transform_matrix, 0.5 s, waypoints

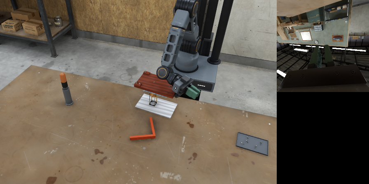R 485 104 235, 39 90 -18, -92 39 -4, 13. Base. Camera 1387 123 979, -72 -24 -65, -32 95 0
matrix: -0.039 -0.921 0.388 0.485 -0.183 0.388 0.903 0.104 -0.982 -0.035 -0.184 0.235; gripper: 0.013
base: 0.000 0.000 0.000

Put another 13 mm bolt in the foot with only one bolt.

matrix: -0.098 -0.962 0.253 0.515 -0.360 0.272 0.892 0.285 -0.928 -0.004 -0.373 0.137
